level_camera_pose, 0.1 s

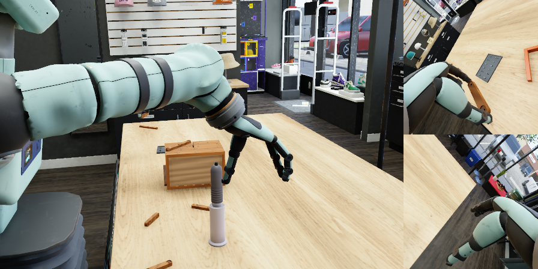R 83 246 616, 0 100 -1, 99 0 17, 81, tips 13 -10 103, 18 89 104, 3 89 105. L -235 324 1497, -1 100 0, -27 0 -96, 46, tips 13 2 105, 12 -77 105, 5 -37 57. Base. Camera 543, -1 27 96, 100 3 0
R521562404500600499599500517081t500500500i500500500m500500500 L441581624499600500473500404046t500500500i500500500m500500500 B500500500

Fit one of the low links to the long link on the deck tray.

R521562404500600500599500517081 L448581615499600500465500406031t500496501i500505501
